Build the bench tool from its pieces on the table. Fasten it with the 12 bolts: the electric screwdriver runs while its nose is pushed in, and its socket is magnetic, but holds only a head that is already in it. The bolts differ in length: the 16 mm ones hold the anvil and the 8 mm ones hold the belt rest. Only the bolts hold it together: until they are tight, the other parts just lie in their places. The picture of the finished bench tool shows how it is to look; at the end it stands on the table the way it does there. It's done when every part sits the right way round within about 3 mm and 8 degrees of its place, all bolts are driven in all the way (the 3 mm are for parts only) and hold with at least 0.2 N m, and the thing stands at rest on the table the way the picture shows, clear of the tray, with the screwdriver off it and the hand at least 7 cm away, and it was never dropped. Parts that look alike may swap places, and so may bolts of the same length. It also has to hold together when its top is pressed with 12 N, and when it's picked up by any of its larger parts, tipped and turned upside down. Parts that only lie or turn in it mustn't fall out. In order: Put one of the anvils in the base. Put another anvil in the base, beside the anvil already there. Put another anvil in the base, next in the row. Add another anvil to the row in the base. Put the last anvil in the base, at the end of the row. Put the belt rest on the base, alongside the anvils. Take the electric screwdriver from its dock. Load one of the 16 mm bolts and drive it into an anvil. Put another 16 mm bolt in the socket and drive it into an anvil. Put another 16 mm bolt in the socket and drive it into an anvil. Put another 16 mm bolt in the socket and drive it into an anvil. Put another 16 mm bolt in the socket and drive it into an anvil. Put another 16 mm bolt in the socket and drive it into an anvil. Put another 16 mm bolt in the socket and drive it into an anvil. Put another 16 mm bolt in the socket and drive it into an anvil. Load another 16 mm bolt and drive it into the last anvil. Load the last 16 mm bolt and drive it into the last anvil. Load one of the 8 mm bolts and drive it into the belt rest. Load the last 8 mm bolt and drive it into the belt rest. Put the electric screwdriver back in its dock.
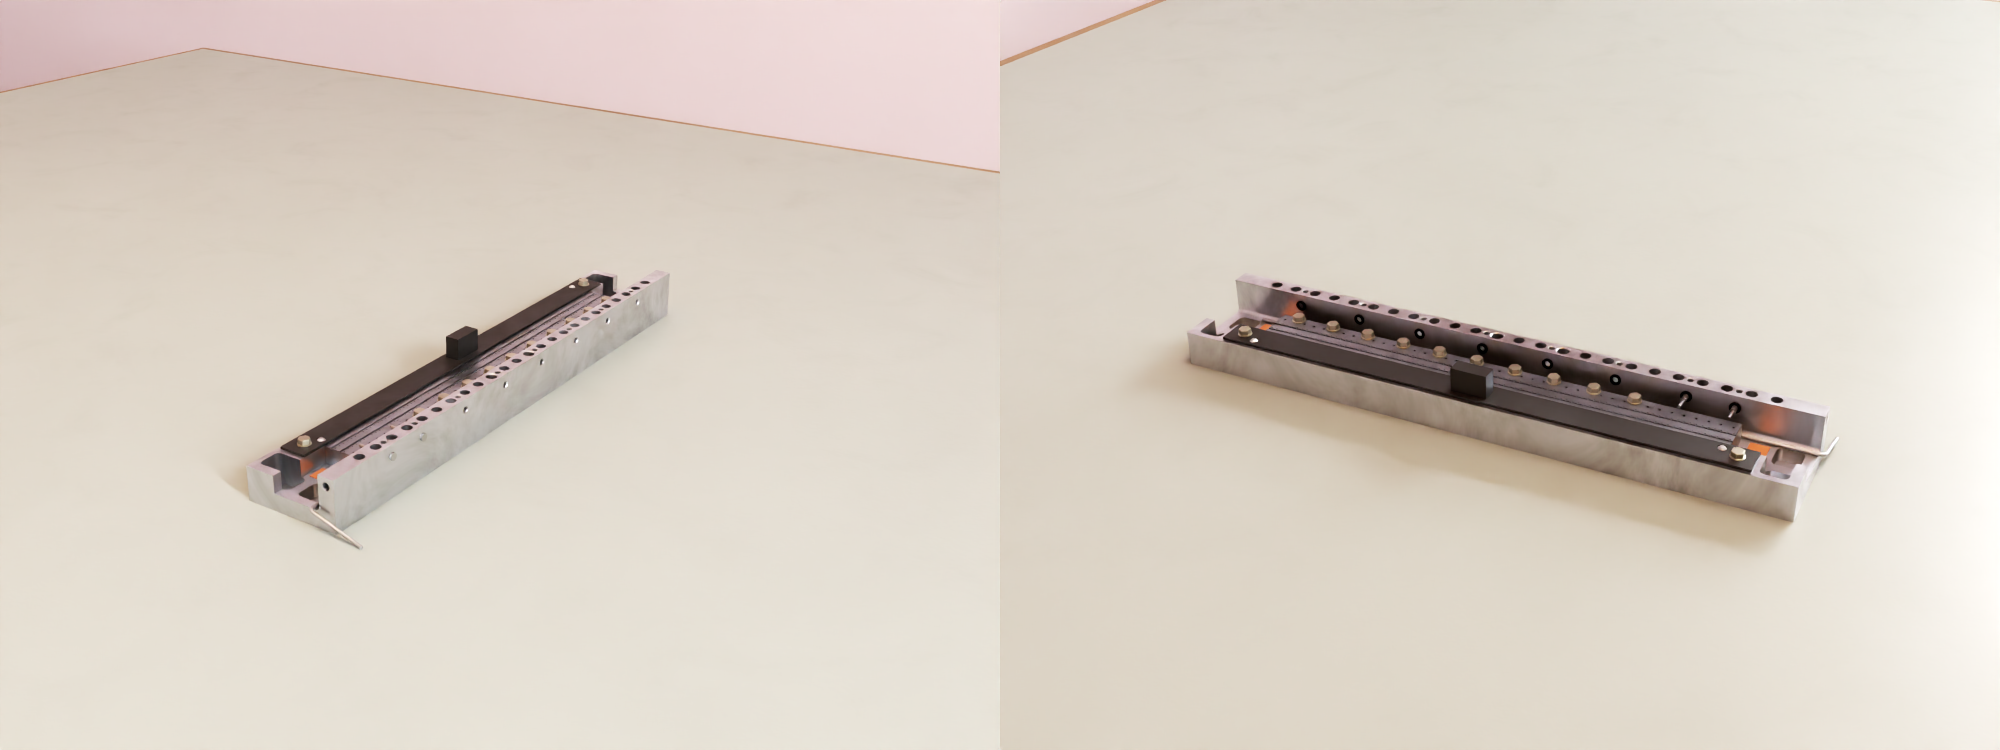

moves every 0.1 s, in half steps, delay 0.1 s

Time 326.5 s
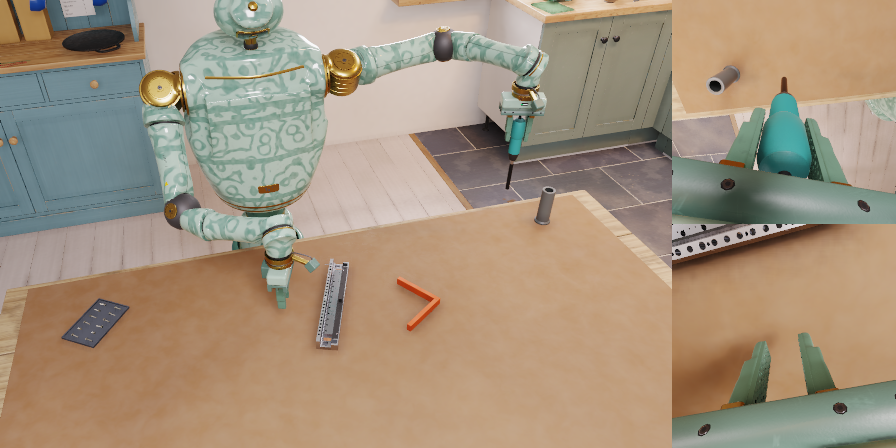C537 R464765525500600500489500401029e401719560 L622701614501600501400501509037e576654670

hold
hold
hold
hold
hold
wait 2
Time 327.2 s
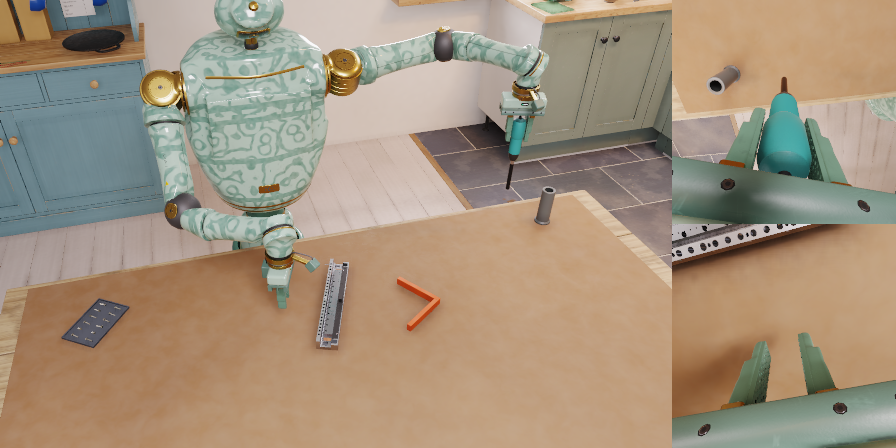C537 R464765525500600500489500401029e401719560 L622701614501600501400501509037e576654670

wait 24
L498496499
R479500501 L480498491499500502500
R454500500500502500503 L456502478499500504500
R427500501500504500500 L429502463498500506500
R408500505500506500497 L409502451498500508500
R400498503500506500500 L405506446498500508500
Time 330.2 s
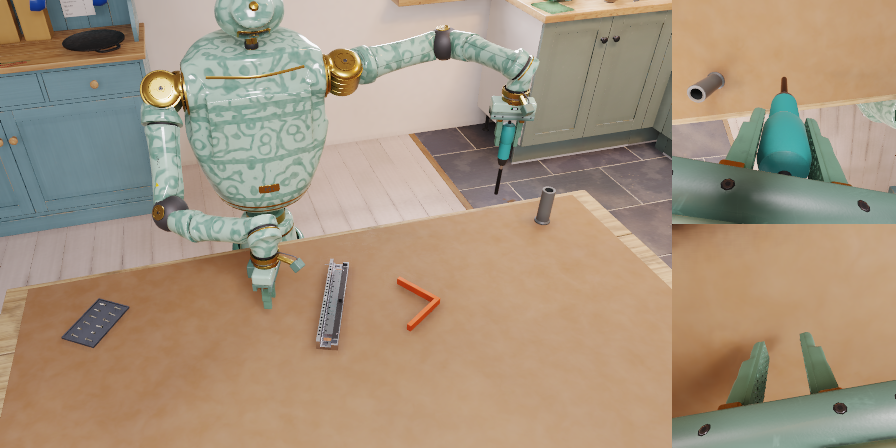C537 R453765525500600500487500401031e393721561 L611702608498600500400498509037e576653671

R399498500502506501500 L407508446497500510500
R397498500502506501500 L407510446497500510500
R397500500500506500500e413500523 L407510446497500510500
R397500500500504500500 L405508444497500510500
R398500502502504501497 L404508441497500510500
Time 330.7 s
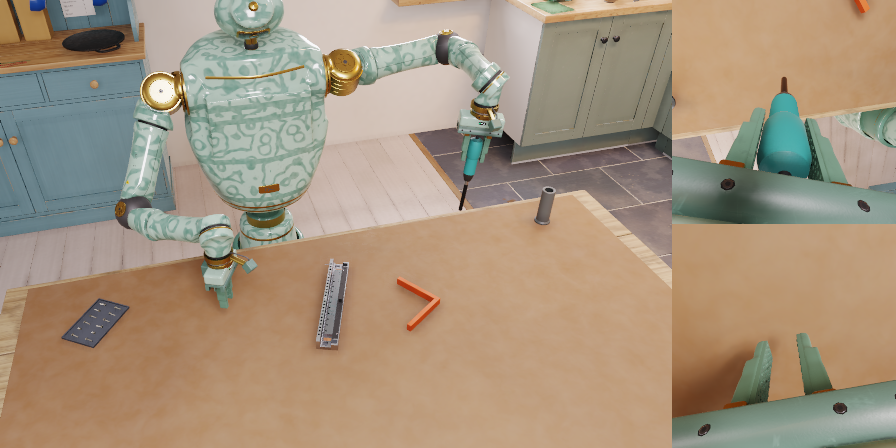C537 R425765525501600499482499402026e368722565 L586705593491600498401491509037e578655666

R399500500502506501500e421484531 L401506443497500510500
R397500498502506501500 L399506444497500510500
R399500498500506500500 L397506444496500509500
R401502499500506500497e434478536 L399508444496500509500e506544429
R399500500500506500507 L401510445497502510500
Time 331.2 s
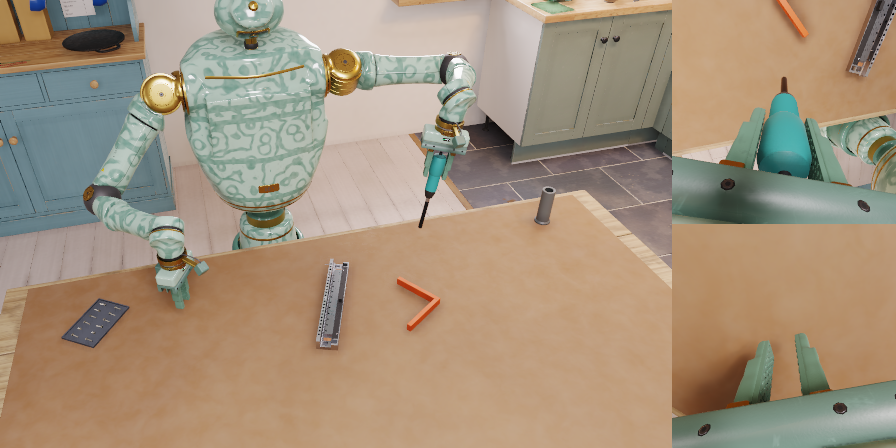C537 R398765525501600500477500403020e347718573 L559708578483598495402483509037e581665652

R398498502500506500500 L403510445497502510500
R398496504499506502500 L399508451498500508500
R400496504e447466536 L395506458498500508500
R402496503500504500500 L392506463497500510500
R404498502500506500497 L391506467497500510500
